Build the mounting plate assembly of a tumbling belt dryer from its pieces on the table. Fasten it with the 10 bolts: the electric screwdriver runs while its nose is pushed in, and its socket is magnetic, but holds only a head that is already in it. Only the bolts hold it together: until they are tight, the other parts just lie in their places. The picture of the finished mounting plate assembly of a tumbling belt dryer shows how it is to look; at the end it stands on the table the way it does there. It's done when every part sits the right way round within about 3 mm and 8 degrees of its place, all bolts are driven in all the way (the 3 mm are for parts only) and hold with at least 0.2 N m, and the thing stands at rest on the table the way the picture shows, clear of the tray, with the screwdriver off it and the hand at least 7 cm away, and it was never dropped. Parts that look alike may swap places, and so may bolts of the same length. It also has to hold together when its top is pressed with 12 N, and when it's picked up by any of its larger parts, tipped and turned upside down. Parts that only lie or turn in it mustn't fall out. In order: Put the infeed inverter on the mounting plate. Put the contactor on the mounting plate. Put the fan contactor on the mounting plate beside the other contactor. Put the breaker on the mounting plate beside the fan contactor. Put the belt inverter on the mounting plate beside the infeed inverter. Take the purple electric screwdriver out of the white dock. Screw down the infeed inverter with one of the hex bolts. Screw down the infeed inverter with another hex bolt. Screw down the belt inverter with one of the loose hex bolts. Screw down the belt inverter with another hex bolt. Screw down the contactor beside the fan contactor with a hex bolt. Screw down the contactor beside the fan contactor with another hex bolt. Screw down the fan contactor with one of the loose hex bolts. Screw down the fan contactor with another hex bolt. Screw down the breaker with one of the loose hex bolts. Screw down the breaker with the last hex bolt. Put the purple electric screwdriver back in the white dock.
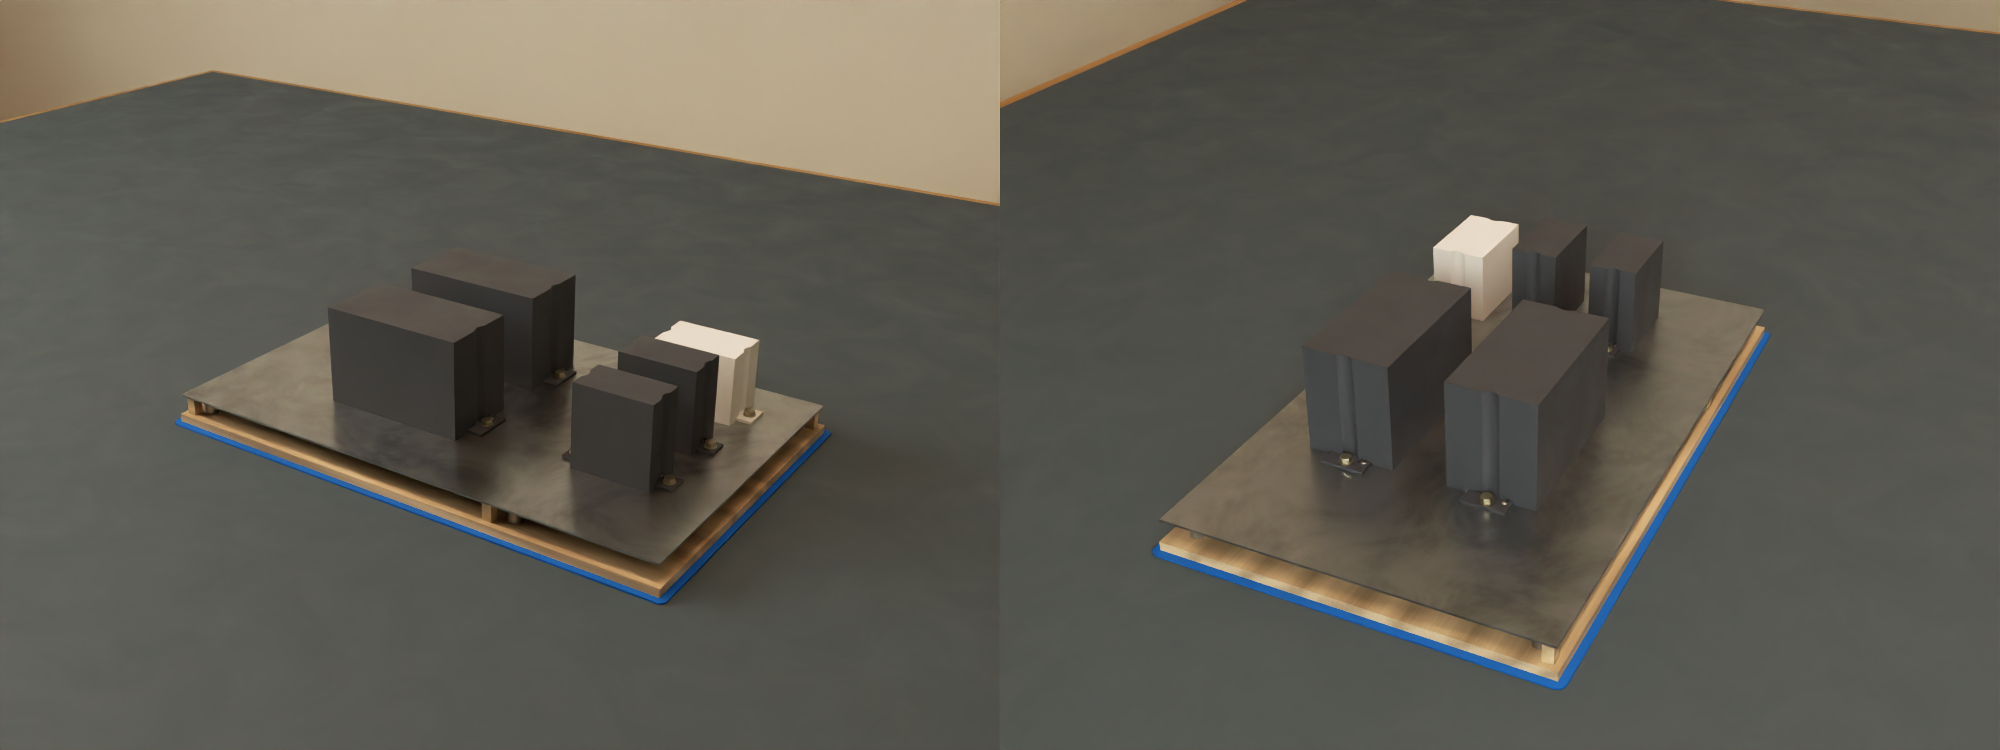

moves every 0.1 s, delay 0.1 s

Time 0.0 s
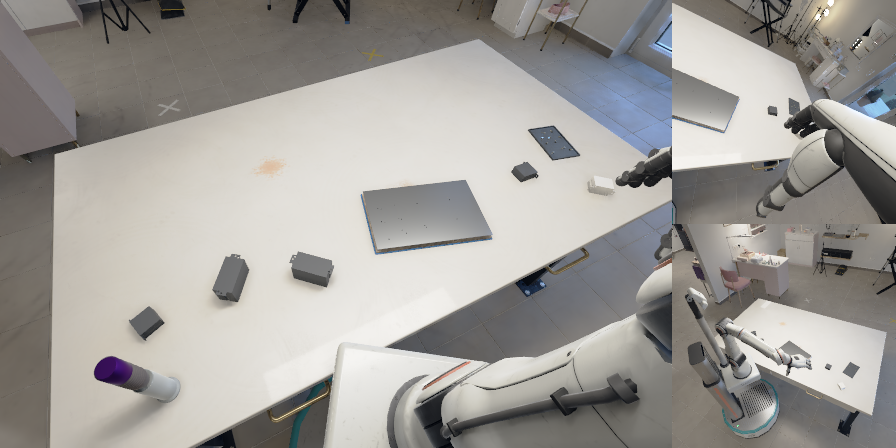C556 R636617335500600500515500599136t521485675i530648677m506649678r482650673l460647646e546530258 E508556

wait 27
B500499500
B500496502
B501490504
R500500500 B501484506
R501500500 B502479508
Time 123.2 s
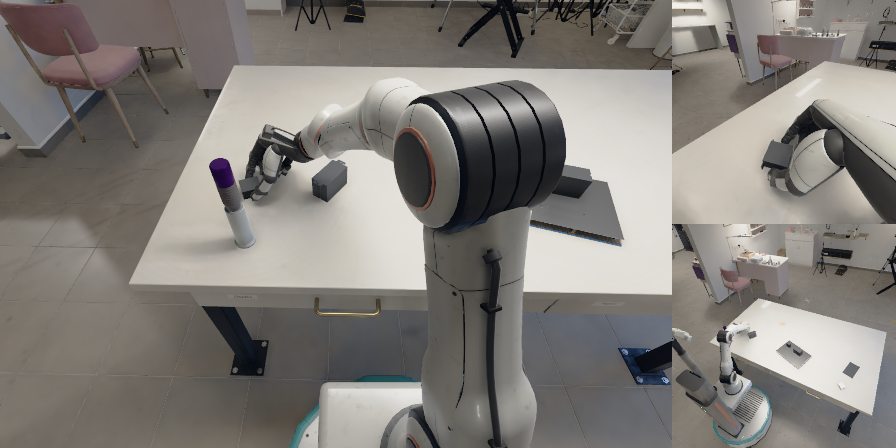C550 R447643403446581479464501593031t522531677i522604678m509562605r486557593l470555585e526541302 E500550

Rt500504500i500495500
Rt500504500i500495500
Rt500504500i500495500
Rt500499500i500499500
Rt500505499i500494499m500500499r500500499l500500499
Rt501512497i501487497m500500495r500500496l501500496
Rt501517496i502482496
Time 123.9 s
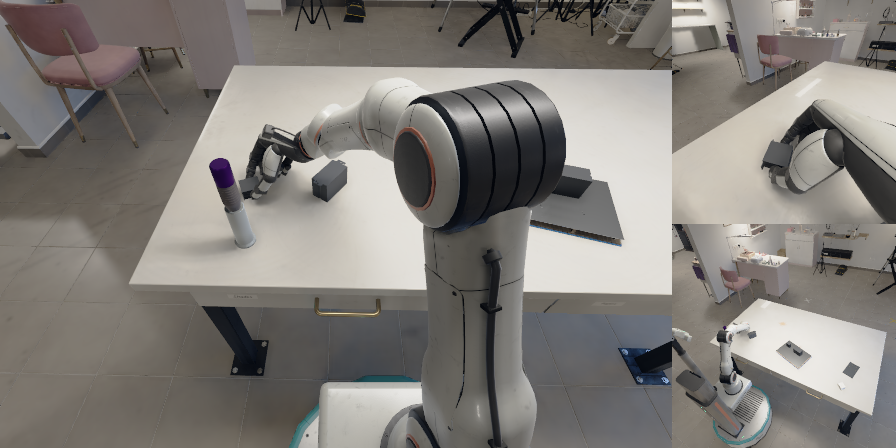C550 R447643403446581479464501593023t521535676i522598678m509562603r486557592l470555583e526541302 E500550

Rm500500495r500500496l501501496
Rt501517496i502483496m500500496r500500496l501501496
Rm500500496r500500496
Rm500500496r500501496l500501497
Rm500500496r500501496l500501497
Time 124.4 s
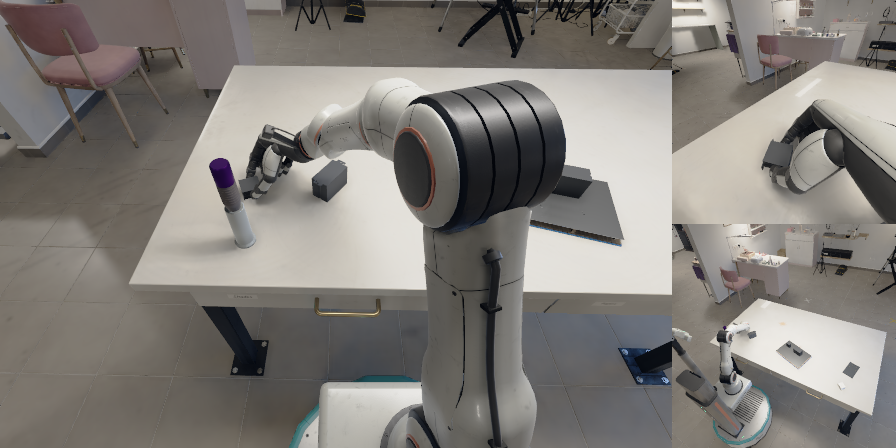C550 R447643403446581479464501593022t521536676i522597678m509562596r486557586l471557577e526541302 E500550

Rt502517496m500500496r499501496l500501497
Rm500500496r499501496l500501497
Rm500501496
Rr500502498l500501498
Rm500502498
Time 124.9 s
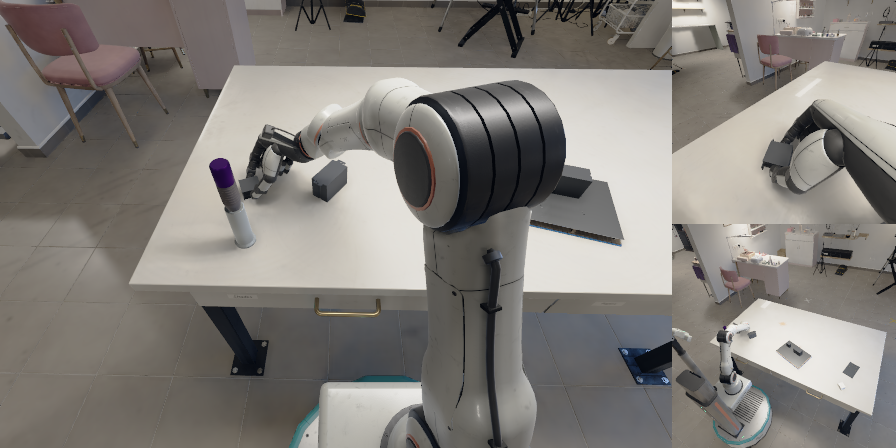C550 R447643403446581479464501593022t521536676i522597678m509563589r486559580l469559573e526541302 E500550

Rr500502499l500501499
Rr499502499
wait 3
R501496499
R501493499
R501486499
R502480499
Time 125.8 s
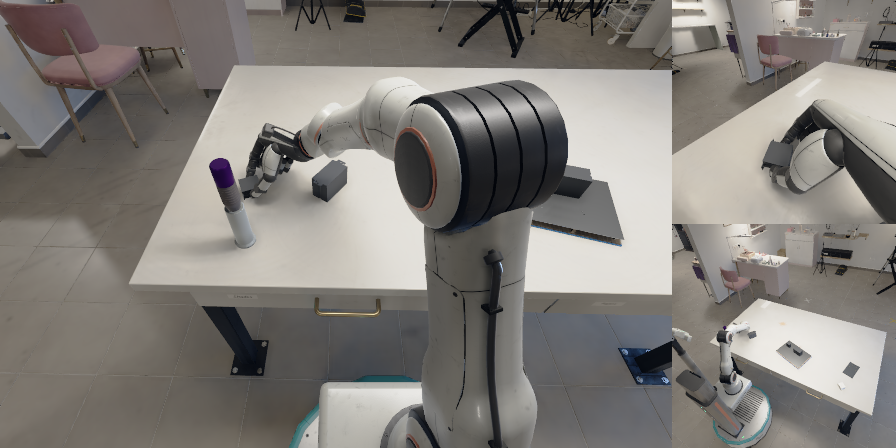C550 R447642403445581479464501593023t521536676i522597678m509564589r485561580l469560572e526541302 E500550

R509473499496505503500
R519471499491511506500
R528472499487515508500
R534475499485517510500
R536480498484518511500
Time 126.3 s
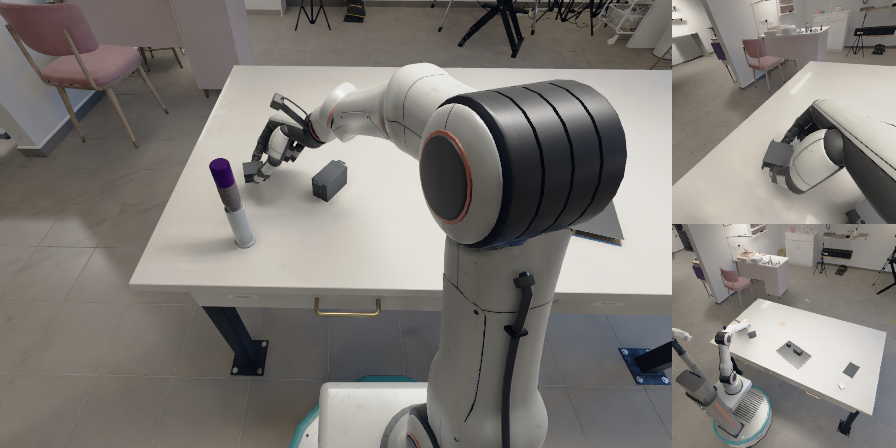C550 R454628403436574479478509597023t521536676i522597678m509564589r485561580l469560572e530537294 E500550

R536481497484519511500
R535483496484519511500
R534484496484519512500
R535485496484519512500
R535486496484518512500
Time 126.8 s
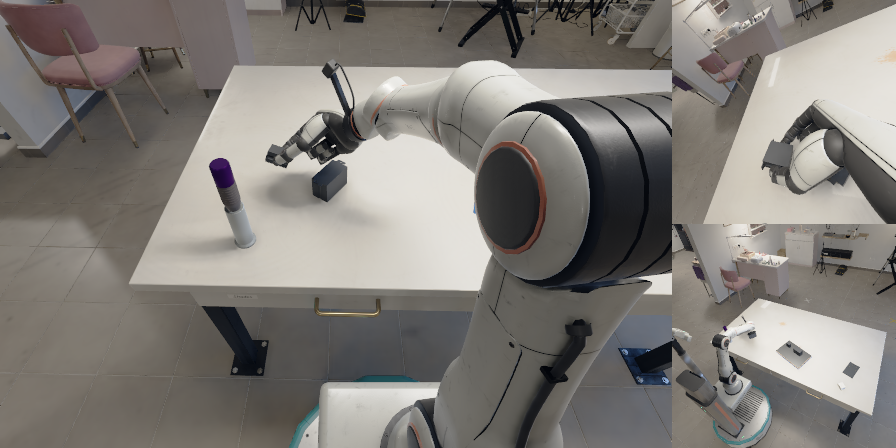C550 R473616402414550489511539592023t521536676i522597678m509564589r485561580l469560572e537533282 E500550

R535487496484518512500
R534488496484518513500
R533489495485518513500
R533491495485518513500
R532491495486518513500
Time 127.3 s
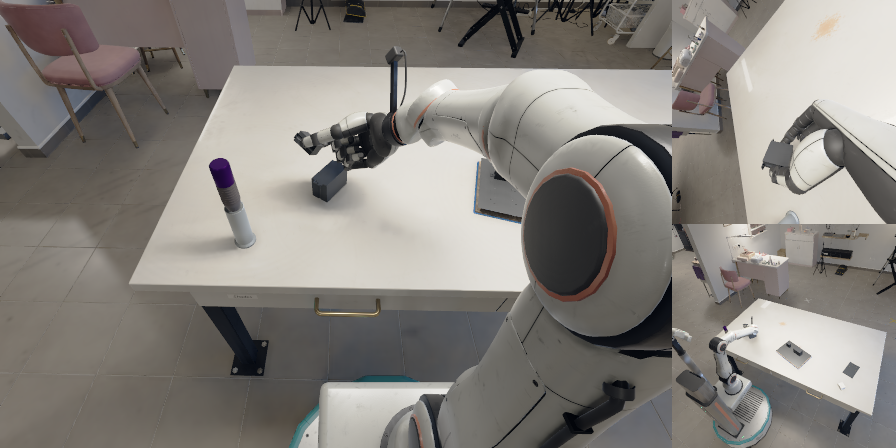C550 R489609401405529508526565572023t521536676i522597678m509564589r485561580l469560572e539531274 E500550

R532491496486519513500
R531492495486518513500
R531493495485518514500
R531494495486518515500
R531495495486518515500
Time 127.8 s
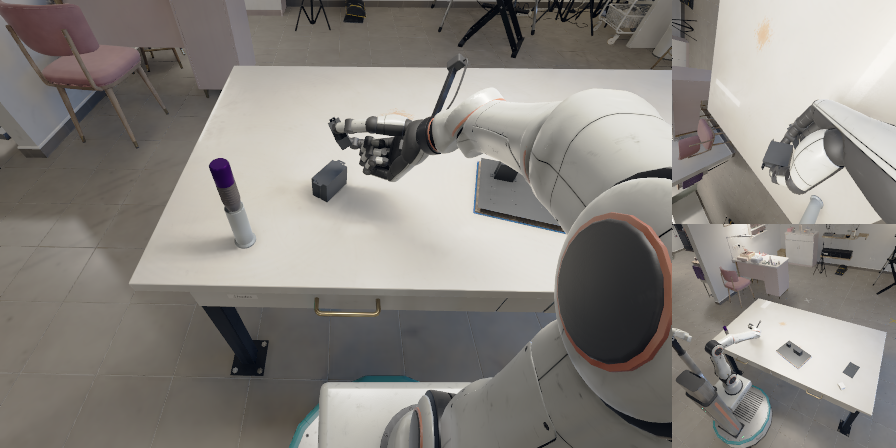C550 R506607400407511536526587541023t521536676i522597678m509564589r485561580l469560572e540533264 E500550

R530496495487518515500
R529496495487518515500
R530497496487518516500
R530497496487518516500
R530499496487518516500
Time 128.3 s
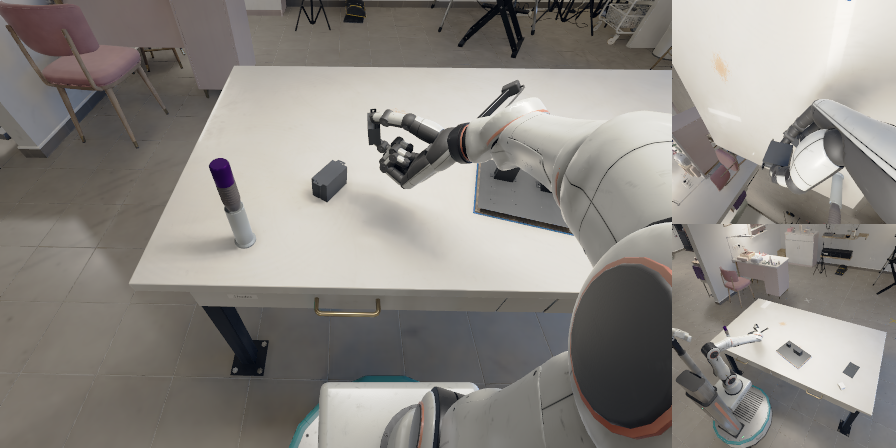C550 R524604399424499565508599511023t521536676i522597678m509564589r485561580l469560572e538533258 E500550

R529499496488518516500
R529500496488518517500
R529500497488518517500
R529501497488518517500
R529501498489518517500
